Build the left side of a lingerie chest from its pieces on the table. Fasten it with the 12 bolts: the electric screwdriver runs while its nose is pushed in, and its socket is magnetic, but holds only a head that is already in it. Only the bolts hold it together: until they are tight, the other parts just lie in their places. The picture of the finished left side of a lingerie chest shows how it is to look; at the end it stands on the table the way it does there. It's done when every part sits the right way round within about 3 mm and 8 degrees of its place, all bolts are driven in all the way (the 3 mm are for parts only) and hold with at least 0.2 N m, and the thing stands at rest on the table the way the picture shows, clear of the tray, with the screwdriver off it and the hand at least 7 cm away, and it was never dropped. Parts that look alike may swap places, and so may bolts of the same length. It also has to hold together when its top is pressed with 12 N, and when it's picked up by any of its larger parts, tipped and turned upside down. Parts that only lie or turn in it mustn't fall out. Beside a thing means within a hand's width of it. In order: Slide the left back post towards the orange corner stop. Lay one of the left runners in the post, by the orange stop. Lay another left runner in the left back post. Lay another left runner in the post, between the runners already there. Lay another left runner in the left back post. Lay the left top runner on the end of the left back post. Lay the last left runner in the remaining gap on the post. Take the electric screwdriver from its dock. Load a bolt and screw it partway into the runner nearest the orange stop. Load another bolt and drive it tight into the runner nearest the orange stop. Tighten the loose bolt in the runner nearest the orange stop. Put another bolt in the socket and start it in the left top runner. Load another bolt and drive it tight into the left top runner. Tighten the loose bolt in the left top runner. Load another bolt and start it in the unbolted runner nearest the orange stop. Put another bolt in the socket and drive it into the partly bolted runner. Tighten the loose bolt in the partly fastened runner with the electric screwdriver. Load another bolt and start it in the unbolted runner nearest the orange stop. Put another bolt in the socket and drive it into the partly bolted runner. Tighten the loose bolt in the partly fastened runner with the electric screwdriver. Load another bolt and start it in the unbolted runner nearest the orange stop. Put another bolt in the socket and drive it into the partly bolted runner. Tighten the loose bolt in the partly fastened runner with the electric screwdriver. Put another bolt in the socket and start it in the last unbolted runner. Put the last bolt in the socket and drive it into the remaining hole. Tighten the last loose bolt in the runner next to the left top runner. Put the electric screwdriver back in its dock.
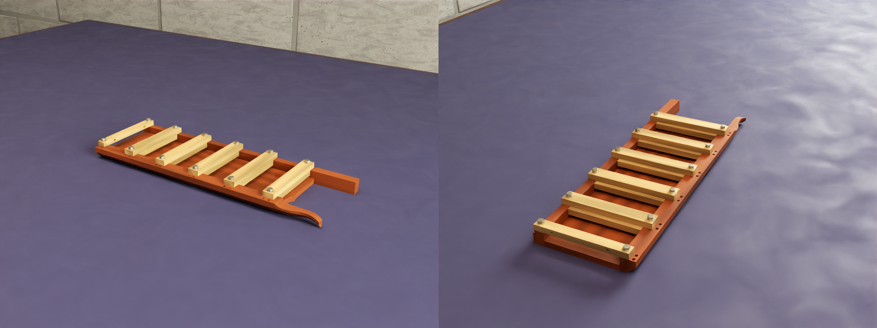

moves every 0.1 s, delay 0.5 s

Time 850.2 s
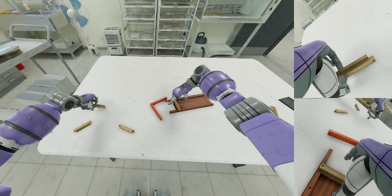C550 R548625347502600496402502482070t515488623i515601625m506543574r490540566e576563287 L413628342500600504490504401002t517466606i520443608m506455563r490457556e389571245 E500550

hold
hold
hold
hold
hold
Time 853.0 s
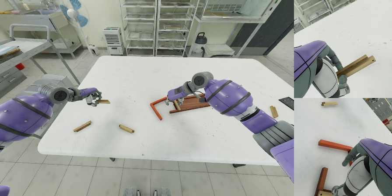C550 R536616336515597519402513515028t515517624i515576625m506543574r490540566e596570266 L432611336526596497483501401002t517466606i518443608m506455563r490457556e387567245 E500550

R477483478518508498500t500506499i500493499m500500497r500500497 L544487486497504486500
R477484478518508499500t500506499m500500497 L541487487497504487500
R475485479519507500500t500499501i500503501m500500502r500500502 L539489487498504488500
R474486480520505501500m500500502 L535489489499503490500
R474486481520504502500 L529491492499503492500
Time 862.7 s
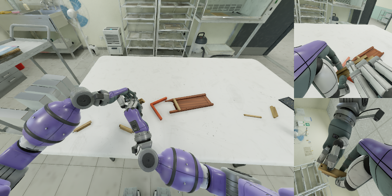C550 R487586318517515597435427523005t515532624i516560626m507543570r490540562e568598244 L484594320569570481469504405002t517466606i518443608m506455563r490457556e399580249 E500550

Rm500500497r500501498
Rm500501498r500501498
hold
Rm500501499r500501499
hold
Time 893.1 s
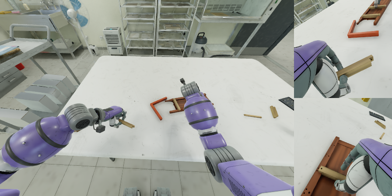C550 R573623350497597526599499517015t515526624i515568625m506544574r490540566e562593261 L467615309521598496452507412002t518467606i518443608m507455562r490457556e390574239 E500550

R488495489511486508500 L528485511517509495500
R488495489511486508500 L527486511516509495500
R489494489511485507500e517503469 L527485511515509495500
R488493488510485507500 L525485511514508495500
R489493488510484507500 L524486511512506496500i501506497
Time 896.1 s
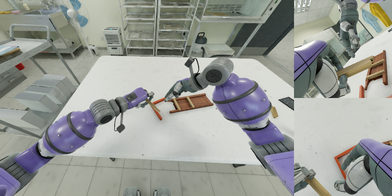C550 R520586325434570471520553583016t515525624i515569625m506544574r490540566e588575268 L501593325547577543435563458002t518466606i518443608m507455562r490457556e403583251 E500550

R492506496494503500500
R493505496497501500500
R496502498499500500500
hold
hold
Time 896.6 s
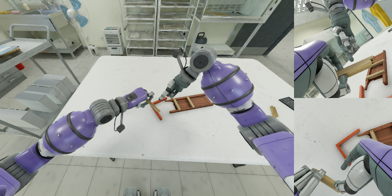C550 R515586324434562458527573563016t515525624i515569625m506544574r490540566e585570276 L501593325547577543435563458002t518466606i518443608m507455562r490457556e403582251 E500550

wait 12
R498503499499499500500
R491509495498498501500e497502500
R485514493498497501500
R485513492
R489509494
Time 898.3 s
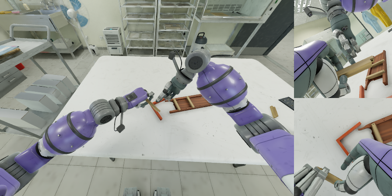C550 R512588322433560456528575559016t515525624i515569625m506544574r490540566e584571277 L501593325547577543435563458002t518466606i518443608m507455562r490457556e403583251 E500550

R494504496
hold
hold
hold
hold
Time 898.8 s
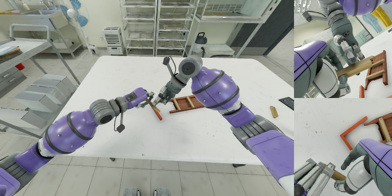C550 R507593319434558453526577558016t515525624i515569625m506544574r490540566e581573276 L501593325547577543435563458002t518466606i518443608m507455562r490457556e403583251 E500550

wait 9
Rt500499500
Rt500504500i500495500
hold
Ri500495500
Rt500503500i500495500
Rt500503500i500495500
Ri501495500
Rt500499501i500498500
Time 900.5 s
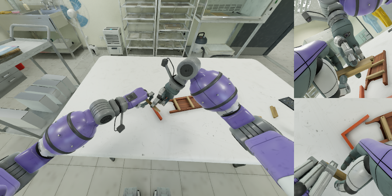C550 R506593319434558453526577558012t515527624i515565625m506544574r490540566e581573276 L501593325547577543435563458002t518466606i518443608m507455562r490457556e403583251 E500550

Rt500503499i501495498m500500499r500500499
Rt501508498i501491497m500500497r500500497
Rt501512496i502489496
Rt501511497i502490497m500500497r500500497
Rt501511497i502490497m500500497r500500497 Lt500496497
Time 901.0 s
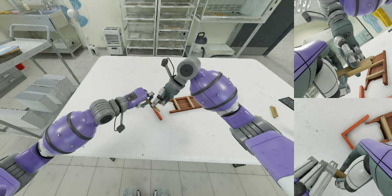C550 R506593319434558453526577558008t515529624i516561626m506544574r490540566e581573276 L501593325547577543435563458002t518466606i518443608m507455562r490457556e403583251 E500550

Rm500500497
Rm500500497r500500497
Rm500500497r500500497
Rm500500497
Rm500500497r500501497
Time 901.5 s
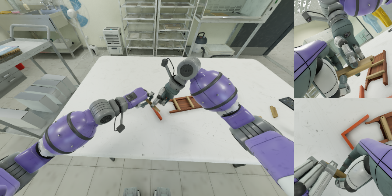C550 R506593319434558453526577558006t515531624i516559625m506544571r490541562e581573276 L501593325547577543435563458002t518466606i518443608m507455562r490457556e403583251 E500550

Rm500500497
Rm500500497
Rm500501498r500501499
Rm500501498
Rr499502499
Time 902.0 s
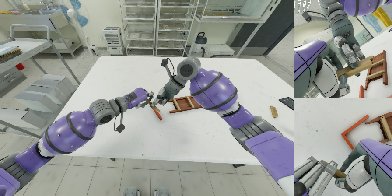C550 R506593319434558453526577558006t515531624i516559625m507544566r490541558e581573276 L501593325547577543435563458002t518466606i518443608m507455562r490457556e403583251 E500550

hold
hold
Rt502511497
hold
hold
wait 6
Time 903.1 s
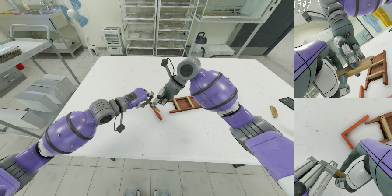C550 R506593319434558453526577558007t516531624i516559625m507545562r489544555e581573276 L501593325547577543435563458002t518466606i518443608m507455562r490457556e403583251 E500550

hold
Li501506496
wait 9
Rt502511497
hold
Lt500497498i501506497
Lt500499499i501502499
Ri501490497 Lt500501500i500499500
hold
Lt500502500i499498500
Lt500503500i499498500
Lt500505501i499495499m500500501
Lt499509501i499489500m500501505r500502505
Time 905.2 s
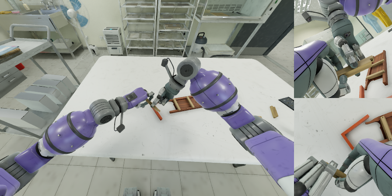C550 R506593319434558453526577558007t516531624i516559625m507545562r489544555e581573276 L501593325547577543435563458003t518466606i519442608m507455562r490457556e403583251 E500550

Lt499509501i499489500m500502507r500501505
Lm500502508r500500507
Lt499502499m500500506r500501506
Lm500499505
Lr500501503
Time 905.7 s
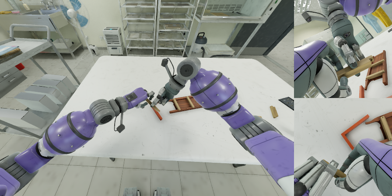C550 R506593319434558453526577558006t516531624i516560626m507545562r489544555e581573276 L501593325547577543435563458012t518473607i518436607m507455564r490458557e403583251 E500550

L498497498
L495493495
R506496504500501499500 L491487491
R513491509500502496500e508487507 L489483488
R522489514500505492500e513477511 L489483489
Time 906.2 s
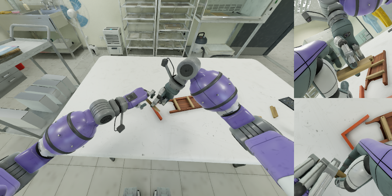C550 R506593319434558453526577558006t516531624i516560626m507545562r489544555e581573276 L501593325547577543435563458021t516478606i517428608m507456574r490460565e403583251 E500550

R526491516500508488500e514473512 L491484492
R529496518500510485500e513470511 L493487494
R531501519501510483500e513469510 L495489494
R533505519501510483500 L497493496
R533509517501510483500t501511497e506481506 L499498498
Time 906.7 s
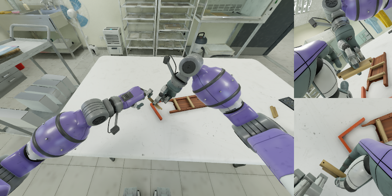C550 R511591322435562455532575557006t516531624i516560626m507545562r489544555e584568279 L496586320547577543435563458021t516478606i517428608m507456574r490460566e398579248 E500550

R531512517501510483500e505481506
R530514516502510483500
R531515516502509483500
R532516515503509483500i502489496
R532518515503509483500t500510497
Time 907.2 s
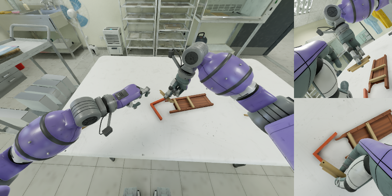C550 R528592332448579466561562550006t516531624i516560626m507545562r489544555e589556283 L494582318547577543435563458021t516478606i517428608m507456574r490460566e395577247 E500550

R530520514503509483500
R528522513503509483500
R525525512504509483500t501511497i501490497
R523528510504509484500e488505505
R520529508504508485500
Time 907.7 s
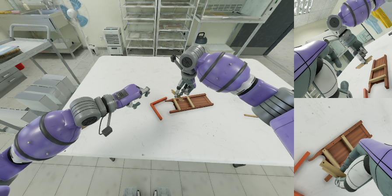C550 R543599340467591476582541540006t516531624i516559625m507545562r489544555e589552285 L494582318547577543435563458021t516478606i517428608m507456574r490460566e395577247 E500550

R514528505504507487500
R507529502503506489500
R502524501503504493500
R500520500
R500512500
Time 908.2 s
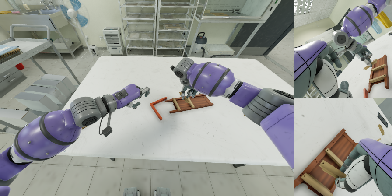C550 R559614347493599485596510526006t516531624i516560625m507545562r489544555e583554287 L494582318547577543435563458021t516478606i517428608m507456574r490460566e395577247 E500550

R500505500
hold
hold
hold
hold
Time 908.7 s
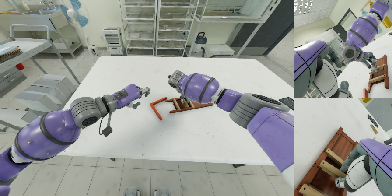C550 R562628349503599489598499519006t516531624i516560625m507545562r489544555e578562289 L494585320547577542434563459021t516478606i517428608m507456574r490460566e395580250 E500550

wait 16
R498502500500498498500
R497504501501497497500
R497505501501497497500
R499504500
R499503501
R500501503
R500501502503500501500
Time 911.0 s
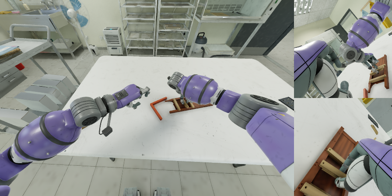C550 R561626348506599489597497523006t516531624i516560625m507545562r489544555e577560288 L494582318547577543435563458021t516478606i517428608m507456574r490460566e395577247 E500550

R500502500507500501500
R500504499508500502500t500507498i501491497
R500503499507500502500
R500503499505500501500
Rt500506498
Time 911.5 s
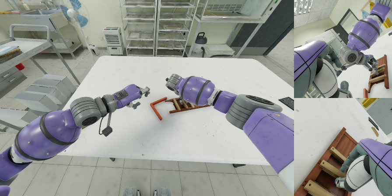C550 R561627349507599491597496524001t516534623i516556625m507545562r489544555e576561288 L494582318547577543435563458021t516478606i517428608m507456574r490460566e395577247 E500550

R500503500t500507498
hold
hold
hold
hold
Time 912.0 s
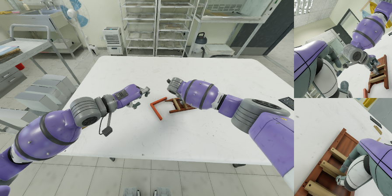C550 R561628349505600502597495523000t516536623i516555624m507545562r489544555e580562286 L494582318547577543435563458021t516478606i517428608m507456574r490460566e395577247 E500550

hold
hold
hold
hold
hold
hold
Rt501507498
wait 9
R500502500
R500501499
R500500499
R500499499t501506499i501491497
R500500499
Rt501507498
R500501500t500508498i502491497
hold
hold
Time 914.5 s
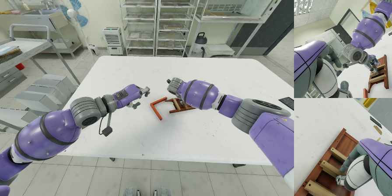C550 R561628348505600502597495523000t516536623i516555625m507545562r489544555e580562285 L494582318547577543435563458021t516478606i517428608m507456574r490460566e395577247 E500550

hold
hold
hold
hold
hold
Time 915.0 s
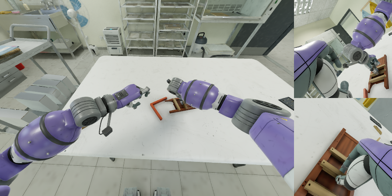C550 R561628348505600502597495523000t517536623i517554625m507545562r489544555e580562285 L494582318547577543435563458021t516478606i517428608m507456574r490460566e395577247 E500550

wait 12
Rt500507498i501492497
Rt500503499i500497499
Rt500499500i500501500
hold
Rt500498500i500502500
Rt500498500i500503500
Rt500495500i499506500m500500501
Rt499495500i498509500m500499505r500498504
Rt499495501i498509501m500499506r501497506
Rt499498501i499505501m500500505r500499506
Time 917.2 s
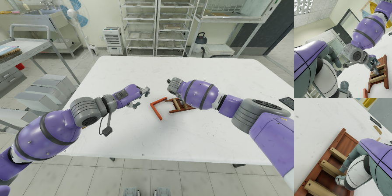C550 R561628348505600502597495523001t517535624i517555625m507545562r489544555e580562285 L494582318547577543435563458021t516478606i517428608m507456574r490460566e395577247 E500550

Rt499498500i500503500m500500506r500499506
Rt499498500i500502500m500500505r500499505
R500500501m500499504
Rm500500503
Rt500499500
